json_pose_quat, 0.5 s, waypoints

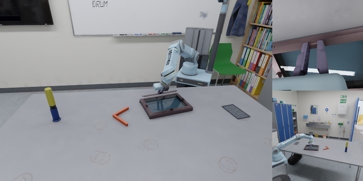R 679 -87 833, -30 -30 -91, -70 71 0, 16. Base. Camera 1702 220 1414, -78 -40 -48, -45 89 0
{"arm": {"position": [0.679, -0.087, 0.833], "rotation": [0.200, 0.371, -0.903, 0.082], "gripper": 0.016}, "base": [0.000, 0.000, 0.000]}

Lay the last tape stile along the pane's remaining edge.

{"arm": {"position": [0.682, -0.086, 0.830], "rotation": [0.199, 0.370, -0.904, 0.082], "gripper": 0.000}}
